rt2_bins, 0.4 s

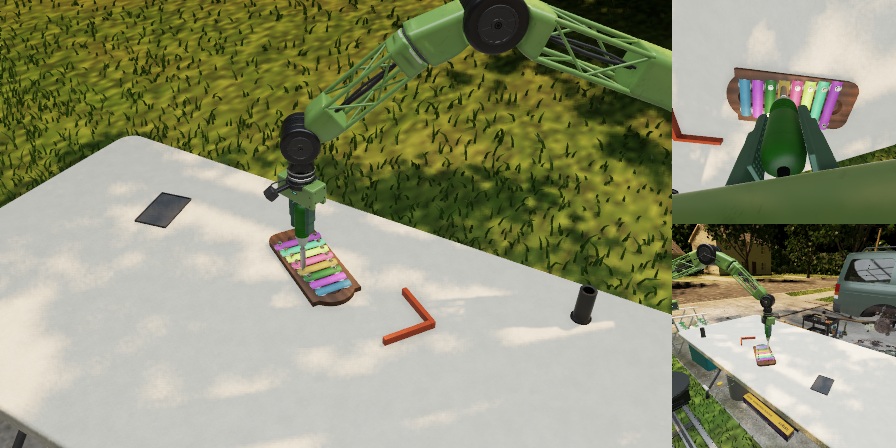R 1065 179 149, 0 0 -100, 83 -55 0, 36. Base. Camera 812 1473 1123, 11 -80 -59, -99 -14 1

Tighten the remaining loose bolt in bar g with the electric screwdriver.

0 129 128 126 127 129 150 205 128 128 128
